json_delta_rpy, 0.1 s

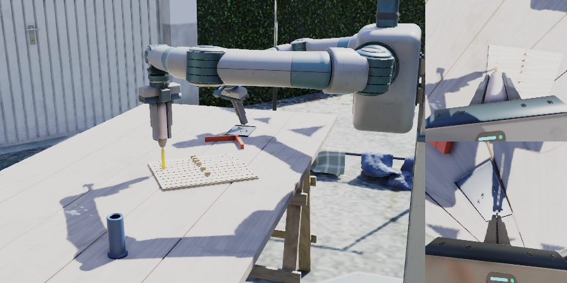R 627 -417 32, -20 -36 -91, 86 -50 0, 2. L 718 178 126, 0 0 -100, -62 -79 0, 35. Base. Camera -41 1696 618, 34 -89 -29, -94 -35 -2

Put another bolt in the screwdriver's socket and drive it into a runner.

{"right": {"grip": 0.00}, "left": {"grip": 0.00}}
